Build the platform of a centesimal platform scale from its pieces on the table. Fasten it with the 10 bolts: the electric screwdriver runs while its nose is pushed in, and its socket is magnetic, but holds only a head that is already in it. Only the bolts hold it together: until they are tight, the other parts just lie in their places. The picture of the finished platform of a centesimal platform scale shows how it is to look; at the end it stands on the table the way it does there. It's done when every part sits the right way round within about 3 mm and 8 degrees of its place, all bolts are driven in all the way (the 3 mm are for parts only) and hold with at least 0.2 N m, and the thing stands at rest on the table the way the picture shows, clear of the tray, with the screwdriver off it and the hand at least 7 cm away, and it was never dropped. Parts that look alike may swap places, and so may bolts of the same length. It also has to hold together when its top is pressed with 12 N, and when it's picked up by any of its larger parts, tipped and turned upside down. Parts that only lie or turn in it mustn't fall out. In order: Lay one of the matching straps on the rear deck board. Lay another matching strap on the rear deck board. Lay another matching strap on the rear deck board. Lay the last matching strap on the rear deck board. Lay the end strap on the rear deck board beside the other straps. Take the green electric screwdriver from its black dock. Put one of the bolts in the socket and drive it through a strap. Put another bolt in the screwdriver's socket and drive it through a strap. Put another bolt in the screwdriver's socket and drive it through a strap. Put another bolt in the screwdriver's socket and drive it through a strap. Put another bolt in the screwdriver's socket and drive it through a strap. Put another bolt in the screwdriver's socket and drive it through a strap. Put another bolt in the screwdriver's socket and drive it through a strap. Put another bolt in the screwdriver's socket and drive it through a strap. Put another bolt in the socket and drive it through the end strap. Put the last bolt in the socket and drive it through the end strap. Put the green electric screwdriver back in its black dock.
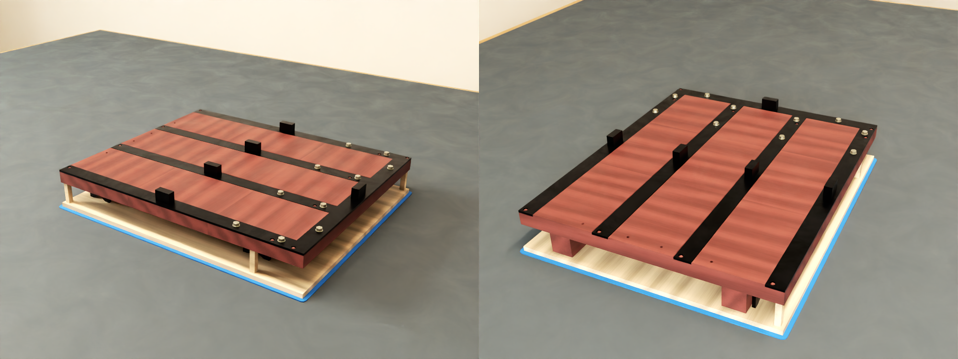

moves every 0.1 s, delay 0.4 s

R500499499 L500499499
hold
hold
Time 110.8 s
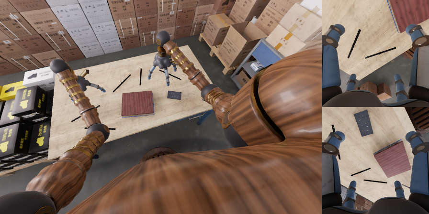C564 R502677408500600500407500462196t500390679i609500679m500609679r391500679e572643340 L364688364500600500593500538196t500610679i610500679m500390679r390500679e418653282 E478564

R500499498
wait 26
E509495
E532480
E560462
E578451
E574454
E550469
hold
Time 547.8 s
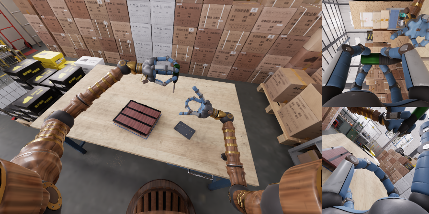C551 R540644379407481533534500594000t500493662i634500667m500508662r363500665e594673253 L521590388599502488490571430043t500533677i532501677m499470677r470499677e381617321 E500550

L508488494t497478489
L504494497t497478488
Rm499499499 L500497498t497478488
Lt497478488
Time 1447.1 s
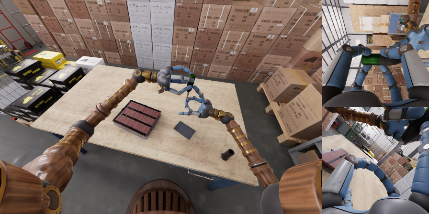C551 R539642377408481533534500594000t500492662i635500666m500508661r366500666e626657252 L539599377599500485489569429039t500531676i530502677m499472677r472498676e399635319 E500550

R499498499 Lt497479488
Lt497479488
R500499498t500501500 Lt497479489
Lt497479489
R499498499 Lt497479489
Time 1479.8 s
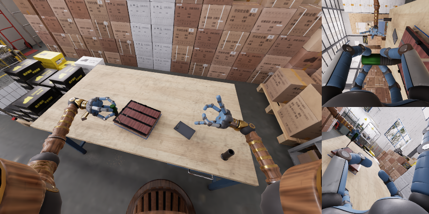C551 R566645361408481533534500594030t500475663i644500660m500524663r354500658e631654233 L419654371598501482486569429039t500531676i530502677m499472677r472498676e368643281 E500550

Lt497479489
Lt497479489
Lt497479488
Lt497479488
Lt497479488
Lt497479488
Lt497479489
Lt497479489
Lt497479489
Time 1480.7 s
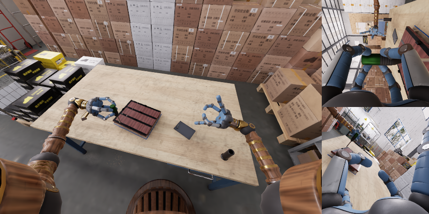C551 R566645361408481533534500594030t500475663i644500660m500524663r354500658e631654233 L419654371598501482486569429039t500531676i530502677m499472677r472498676e368643281 E500550

Lt497479489
Lt497479489
L501500499t497479489
L501502500t497479488
L501502500t497479488
Lt497479489
L500500498t497479489
Lt497479489
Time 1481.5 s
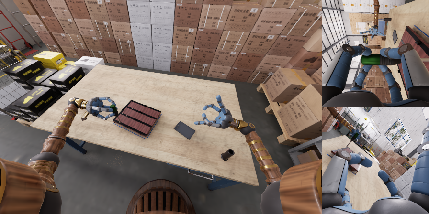C551 R566645361408481533534500594030t500475663i644500660m500524663r354500658e631654233 L419654371598501482486569429039t500531676i530502677m499472677r472498676e368643281 E500550

L501499498t497479489
Lt497479489
L500499500t497479489
L498499500t497479489
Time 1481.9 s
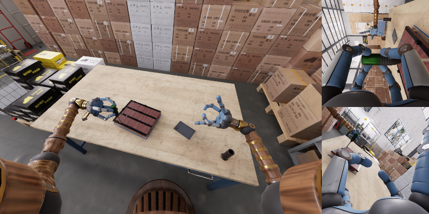C551 R566645361408481533534500594030t500475663i644500660m500524663r354500658e631654233 L419655371598501482486569429039t500531676i530502677m499472677r472498676e369643281 E500550

L499499498t497479489
L501499497t497479489
L502499500t497479488
L501499502t497479488
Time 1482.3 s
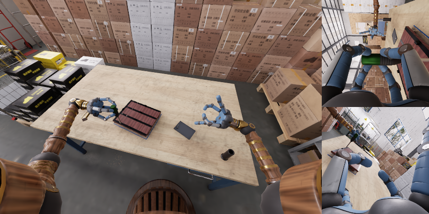C551 R566645361408481533534500594030t500475663i644500660m500524663r354500658e631654233 L420656371598501482487569429039t500531676i530502677m499472677r472498676e369643281 E500550

L500499500t497479488
L499499497t497479489
L501499497t497479489
L502499498t497479489
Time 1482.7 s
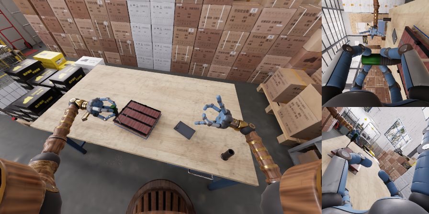C551 R566645361408481533534500594030t500475663i644500660m500524663r354500658e631654233 L420656371598501482487569429039t500531676i530502677m499472676r472498676e369643281 E500550

L501499500t497479489
L498498501t497479488
L498498499t497479489
L500499496t497479489
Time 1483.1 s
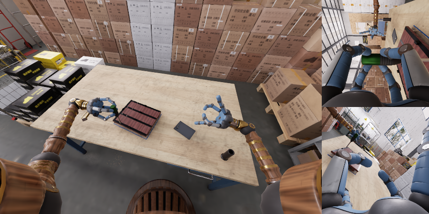C551 R566645361408481533534500594030t500475663i644500660m500524663r354500658e631654233 L420656371598501482487569429039t500531676i530502677m499472676r472498676e369644281 E500550

L502499498t497479489
L502499501t497479488
L500499501t497479488
L498499498t497479489
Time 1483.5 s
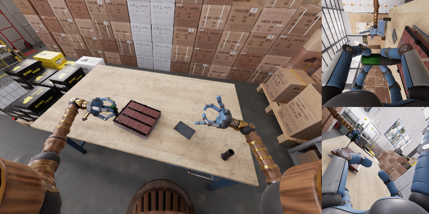C551 R566645361408481533534500594030t500475663i644500660m500524663r354500658e631654233 L419656371598501482487569429039t500531676i530502677m499472676r472498676e369644281 E500550

L500498496t497479489
L503499497t497479489
L502500499t497479488
L500500500t497479488
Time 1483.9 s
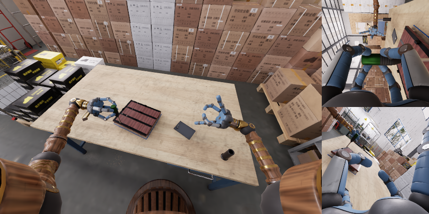C551 R566645361408481533534500594030t500475663i644500660m500524663r354500658e631654233 L419656372598501482486569429039t500531676i530502677m499472676r472498677e369643281 E500550

L499499500t497479488
Lt497479489
Lt497479489
Lt497479489
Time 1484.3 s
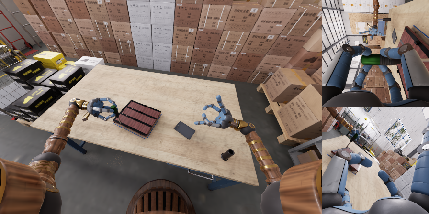C551 R566645361408481533534500594030t500475663i644500660m500524663r354500658e631654233 L420656371598501482486569429039t500531676i530502677m499472676r472498676e370644281 E500550

Lt497479489
L500499499t497479488
Lt497479488
Lt497479488
Lt497479489
Lt497479489
Lt497479489
Lt497479488
Lt497479488
Lt497479488
Lt497479488
Lt497479489
Lt497479489
Lt497479488
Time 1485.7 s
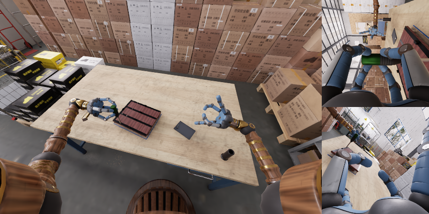C551 R566645361408481533534500594030t500475663i644500660m500524663r354500658e631654233 L419656371598501482487569429039t500531676i530502677m499472676r472498676e370644281 E500550

Lt497479488
Lt497479488
Lt497479489
Lt497479489
Lt497479488
Lt497479488
Lt497479488
Lt497479489
Lt497479489
Lt497479488
Lt497479488
Lt497479488
Lt497479488
Lt497479489
Lt497479489
Lt497479488
Lt497479488
Lt497479488m519531480
Lt497479488
Lt497479489
Lt497479489
Lt497479488
Lt497479488
Lt497479488
Lt497479489
Lt497479489
Lt497479488
Lt497479488
Lt497479488
Lt497479488
Lt497479489
Lt497479489
Lt497479488
Lt497479488
L500500499t497479488
L500502499t497479488e498498503
L500503499t497479488
L500503499t497479489
L501503499t497479489r530520481
L501503499t497479489
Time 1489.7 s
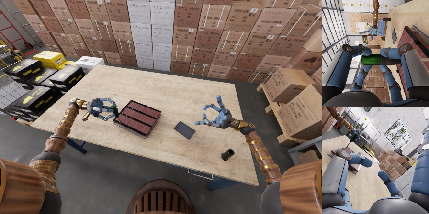C551 R565645361408481533534500594030t500475663i644500660m500524663r354500658e631654233 L419657371598501482487569429039t500531676i530502677m499472677r472498676e369643282 E500550

Lt497479489
L500502499t497479489
L500503499t497479489
Lt497479489
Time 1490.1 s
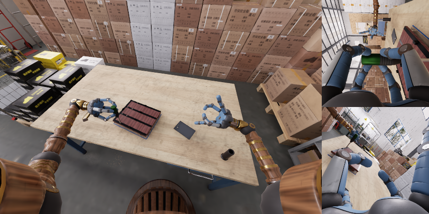C551 R565644361408481533534500594030t500475663i644500660m500524663r354500658e631654233 L419657371598501482487569429039t500531676i530502677m499472677r472498676e369643282 E500550

Lt497479488
L501503499t497479488
Lt497479488
L500503499t497479489
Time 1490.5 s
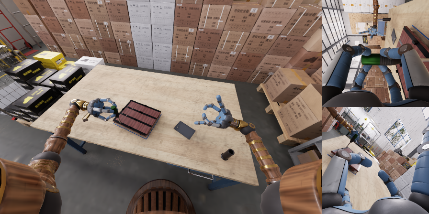C551 R565644361408481533534500594030t500475663i644500660m500524663r354500658e631654233 L419658371598501482487569429039t500530676i530502677m499472677r472498676e369643282 E500550

L500503499t497480489
L500504499t497480489
Lt497480489
Lt497480489
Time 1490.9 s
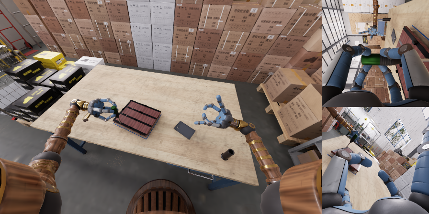C551 R565644361408481533534500594030t500475663i644500660m500524663r354500658e631654234 L420658371598501482487569429039t500530676i530501677m499472677r472498676e369644282 E500550

Lt497480489
L500504500t497480489
Lt497480489
L499504499t497480489m519532479
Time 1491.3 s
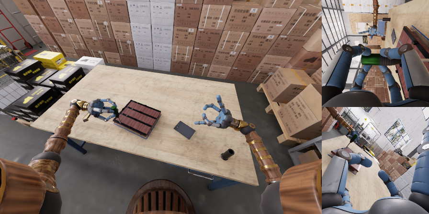C551 R565644361408481533534500594030t500475663i644500660m500524663r354500658e631654234 L419658372598501482487569429039t500530676i530501677m499472677r472498676e369644282 E500550

Lt497480489
Lt497480489
Lt497480489
Lt497480489
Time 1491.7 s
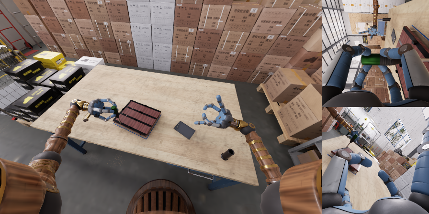C551 R565644361408481533534500594030t500475663i644500660m500524663r354500658e631654234 L419658372598501482487569429039t500530676i530501677m499472677r472498676e369643283 E500550

Lt497480489
Lt497480489
Lt497480489
Lt497480489
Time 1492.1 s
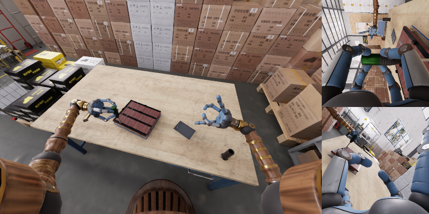C551 R565644361408481533534500594030t500475663i644500660m500524663r354500658e631654234 L419659372598500482487569429039t500530676i530501677m499472677r472498677e369644282 E500550

Lt497480489
Lt497480489
Lt497480489
Lt497479488i468480479r529520481
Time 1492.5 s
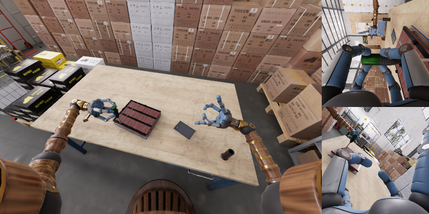C551 R565644361408481533534500594030t500475663i644500660m500524663r354500658e631654234 L419659372598500482487569429039t500530676i530501677m499472677r472498677e370644282 E500550

Lt497479488i469481480m518531479
Lt497479488
Lt497480489
Lt497480489
